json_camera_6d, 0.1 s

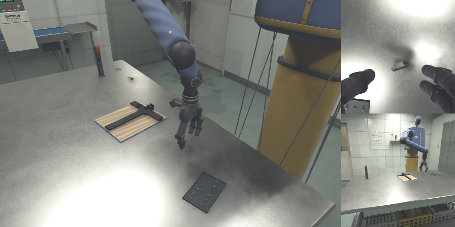R 73 99 941, 0 84 54, 53 -46 71, 80, tips 0 -52 176, 15 51 178, -15 51 178. Base. Camera 669, 0 -84 -54
{"arm": {"position": [0.073, 0.099, 0.941], "rotation": [-0.846, -0.284, 0.451, 0.533, -0.456, 0.712], "gripper": 0.080, "thumb": [0.000, -0.052, 0.176], "index": [0.015, 0.051, 0.178], "middle": [-0.015, 0.051, 0.178]}, "base": [0.000, 0.000, 0.000]}

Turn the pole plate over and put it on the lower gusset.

{"arm": {"position": [0.073, 0.100, 0.941], "rotation": [-0.855, -0.276, 0.439, 0.518, -0.461, 0.720], "gripper": 0.072, "thumb": [0.000, -0.046, 0.172], "index": [0.015, 0.044, 0.173], "middle": [-0.015, 0.044, 0.173]}, "base": [0.000, 0.000, 0.000]}
